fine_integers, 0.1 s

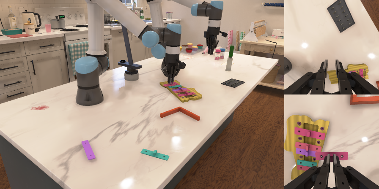R 377 -97 107, 0 -1 -100, -30 -95 1, 7. L 437 284 218, 0 -1 -100, 75 -66 0, 21. Camera 979 -1115 516, -57 72 -39, 78 62 1
37734,-9652,10724,30926,-4784,97,681,43679,28424,21831,28612,12843,-76,2103

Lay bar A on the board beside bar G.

37068,-4363,10805,30691,-6414,-3,0,44025,31599,22960,27621,15037,-93,2103
